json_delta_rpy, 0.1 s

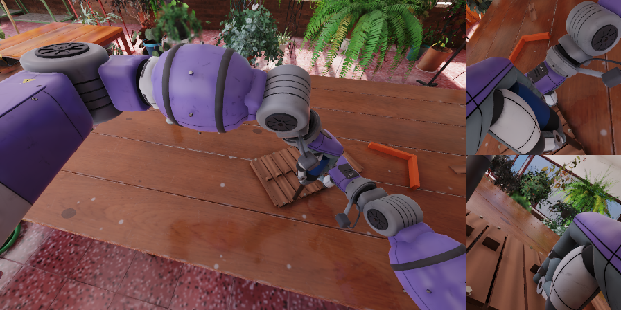R 551 -147 20, 48 27 -83, 72 41 55, 0, tips 21 44 81, 17 48 125, 7 44 75, -10 40 66. L 443 -97 136, -2 1 -100, -50 87 2, 25, tips 23 -27 124, 20 -69 125, 3 -66 124, -13 -65 122. Base. Head 13 50. Camera 179 18 477, 63 14 -77, 22 -97 0

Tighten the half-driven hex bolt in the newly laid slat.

{"left": {"grip": 0.11, "thumb": {"thumb_x": -1.8, "thumb_y": 0.1, "thumb_z": -0.1}}}
